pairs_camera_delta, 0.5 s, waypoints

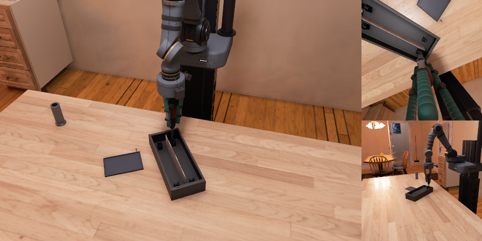R -34 -1 1172, 0 78 63, -100 0 0, 32. Base. Camera 886, -1 -77 -64

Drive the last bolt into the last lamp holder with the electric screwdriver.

position x=-2 y=-8 z=-8 rotation rx=+0.0 ry=+0.4 rz=-0.3 grip=-32 | base forward=+0 left=+0 turn_left=+0.0
